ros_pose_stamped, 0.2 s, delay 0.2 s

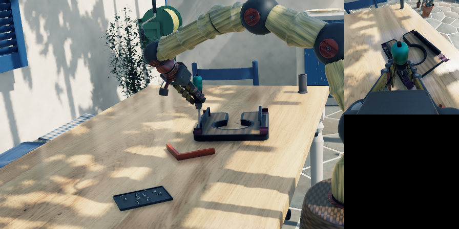R 617 -401 153, -24 -68 -70, -94 34 0, 30. Base. Camera 21 1320 591, 36 -89 -26, -93 -36 -8
pose: {position: {x: 0.6170, y: -0.4008, z: 0.1534}, orientation: {x: 0.529, y: -0.753, z: 0.224, w: 0.320}}
gripper: {position: 0.0300}
base: {forward: 0.0000, left: 0.0000, turn_left: 0.000}

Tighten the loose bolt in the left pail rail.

pose: {position: {x: 0.6165, y: -0.3999, z: 0.1490}, orientation: {x: 0.526, y: -0.751, z: 0.232, w: 0.325}}
gripper: {position: 0.0000}
base: {forward: 0.0000, left: 0.0001, turn_left: 0.000}
